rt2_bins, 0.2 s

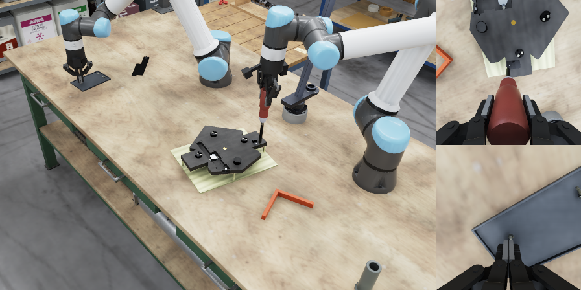R 556 -755 34, 1 2 -100, -91 42 0, 0. L 289 73 262, 3 -2 -100, -37 -93 0, 36. Camera 1241 849 1063, -53 -55 -64, -74 67 4

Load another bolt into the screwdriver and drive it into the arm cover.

0 128 129 135 128 128 131 213 128 128 128 128 128 128 176
